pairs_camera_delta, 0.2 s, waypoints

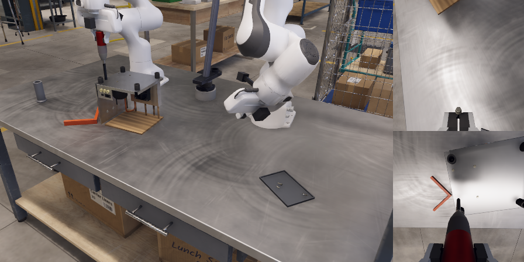R -352 -341 1253, -1 87 49, 81 29 -50, 34. L 138 -49 1023, -50 53 69, 79 -5 61, 2. Camera 1408, 0 -88 -48

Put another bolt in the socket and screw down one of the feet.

R: rotation rx=+0.0 ry=+0.2 rz=-0.3 grip=-34 | L: position x=-37 y=-11 z=+17 rotation rx=+7.5 ry=-5.3 rz=+3.4 grip=-2
